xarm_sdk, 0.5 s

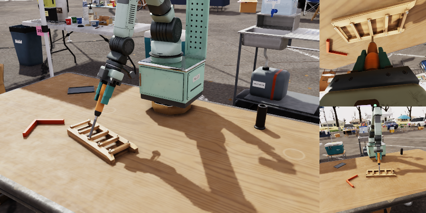R 423 -73 173, 48 -12 -87, 26 96 1, 34. Camera 1232 675 616, -78 -47 -40, -52 86 0
arm.set_servo_cartesian([422.7, -73.3, 172.8, 179.3, 29.9, 164.4])
arm.set_gripper_position(308)

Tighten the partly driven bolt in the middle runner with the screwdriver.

arm.set_servo_cartesian([418.6, -72.6, 198.7, 179.5, 19.0, 164.5])
arm.set_gripper_position(0)
